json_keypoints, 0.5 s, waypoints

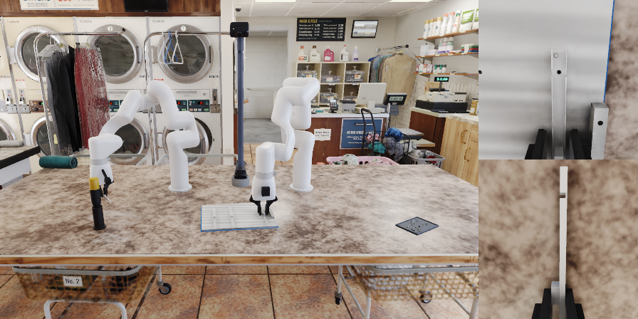R 173 -702 26, 0 0 -100, 65 -76 0, 11. L 404 98 33, 0 -1 -100, -10 99 -1, 22. Camera 1715 -6 627, -96 0 -27, 0 100 0
{"right": {"points": [172.5, -702.5, 146.4, 162.5, -690.1, 26.4, 182.9, -713.8, 26.3]}, "left": {"points": [404.4, 98.6, 153.1, 402.3, 118.8, 33.0, 406.7, 77.1, 33.2]}}

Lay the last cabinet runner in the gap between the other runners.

{"right": {"points": [172.7, -702.4, 157.4, 166.3, -694.2, 37.4, 179.3, -709.4, 37.4]}, "left": {"points": [404.2, 99.7, 162.1, 402.1, 120.0, 42.0, 406.4, 78.0, 42.2]}}
